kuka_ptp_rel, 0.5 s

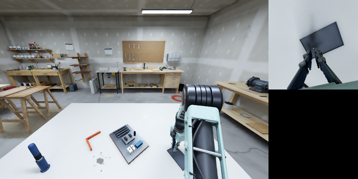R joints 16 37 -7 105 7 38 49, 482 -171 51, -1 1 -100, -97 -25 0, 12. Torso joints 306. Base. Camera 13 135 721, 93 0 -37, 0 -100 0

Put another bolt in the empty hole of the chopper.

PTP_REL {A1 0.32, A2 0.58, A3 0.09, A4 -0.07, A5 0.07, A6 -0.48, A7 -0.46}
